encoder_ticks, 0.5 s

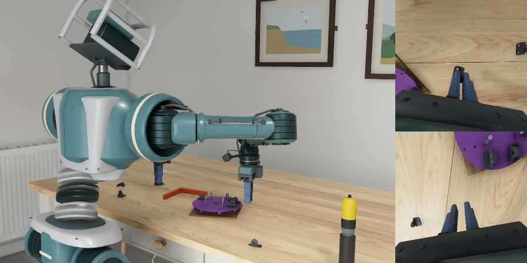R joints 90 45 -104 101 -92 76 -57, 460 -199 91, 0 0 -100, 91 40 0, 15. L joints 84 50 -97 112 82 -81 49, 419 205 93, 0 1 -100, 23 97 2, 6. Torso joints 360. Base. Camera -771 -1121 543, 72 68 -14, 68 -73 0
3073,2556,866,3200,996,2917,1398,15,3009,2619,943,3317,2978,1124,2605,6,360,0,0,2048

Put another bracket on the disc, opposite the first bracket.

3064,2554,862,3195,989,2908,1398,15,3009,2388,958,3203,2990,1103,2337,0,366,0,0,2048
